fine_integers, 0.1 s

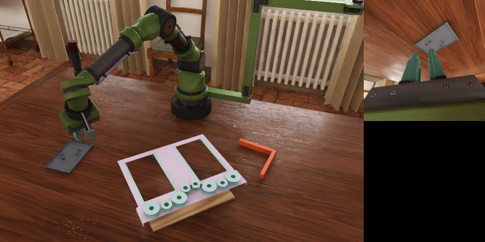R 448 -190 905, -26 -32 -91, 87 -49 -8, 21. Camera 1028 359 1478, -76 -30 -58, -35 93 -1
44799,-19046,90514,25223,15041,-5936,2050

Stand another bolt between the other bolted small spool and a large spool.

44876,-21594,89834,27060,11848,-4967,2050
